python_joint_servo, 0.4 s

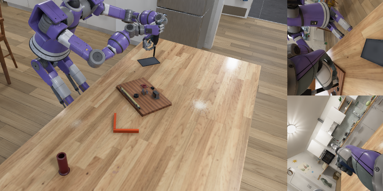R joints 84 -5 -64 89 -24 -47 153, 581 263 1109, 35 93 8, 93 -35 6, 0, tips 65 95 80, 21 36 77, 5 34 74, -11 32 72. L joints 82 51 -40 83 109 -96 -134, 521 230 913, 42 -43 -79, 82 56 13, 0, tips 17 -39 106, 19 -52 108, 6 -45 63, -11 -43 56. Torso joints 383. Base. Camera 1054 -1205 1717, -28 74 -62, 91 41 8
right.servo_j([1.471, -0.083, -1.110, 1.559, -0.423, -0.812, 2.670])
right.gripper.move(0.000)
right.move_thumb(0.065, 0.095, 0.080)
right.move_index(0.021, 0.036, 0.077)
right.move_middle(0.005, 0.034, 0.074)
right.move_ring(-0.011, 0.032, 0.072)
left.servo_j([1.425, 0.896, -0.695, 1.446, 1.902, -1.682, -2.344])
left.gripper.move(0.000)
left.move_thumb(0.017, -0.039, 0.106)
left.move_index(0.019, -0.052, 0.108)
left.move_middle(0.006, -0.045, 0.063)
left.move_ring(-0.011, -0.043, 0.056)
torso.move(0.383)
base.move(0.000, 0.000, 0.000)

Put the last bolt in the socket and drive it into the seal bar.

right.servo_j([1.477, -0.082, -1.111, 1.560, -0.410, -0.818, 2.659])
right.move_thumb(0.064, 0.095, 0.080)
right.move_index(0.022, 0.039, 0.070)
right.move_middle(0.005, 0.037, 0.068)
right.move_ring(-0.011, 0.034, 0.067)
left.servo_j([1.394, 0.964, -0.601, 1.588, 1.946, -1.614, -2.360])
left.move_thumb(0.018, -0.044, 0.104)
left.move_index(0.020, -0.048, 0.106)
left.move_middle(0.006, -0.044, 0.063)
